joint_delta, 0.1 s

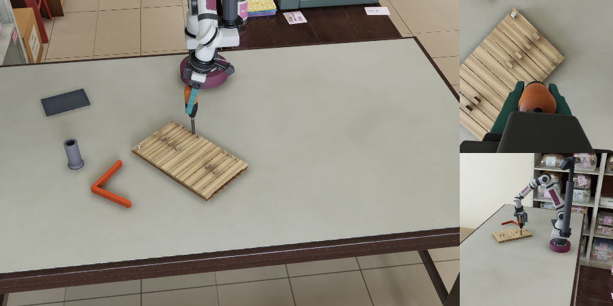R joints 1 23 113 -36 56 99, 350 -68 138, -5 -27 -96, -99 17 0, 37. Camera 1654 -99 1130, -73 8 -67, 12 99 -1

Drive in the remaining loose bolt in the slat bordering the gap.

R500504502500493504490
